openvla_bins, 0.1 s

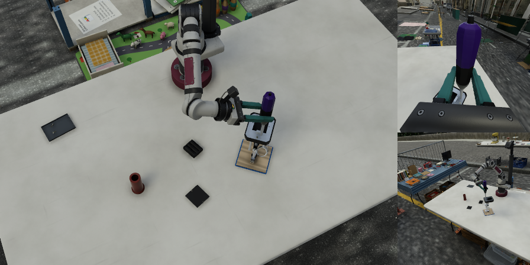R 214 -60 1390, 93 5 36, 15 85 -50, 34. Camera 1519, -1 -50 -87

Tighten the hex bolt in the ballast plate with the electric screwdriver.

125 129 129 126 129 126 0
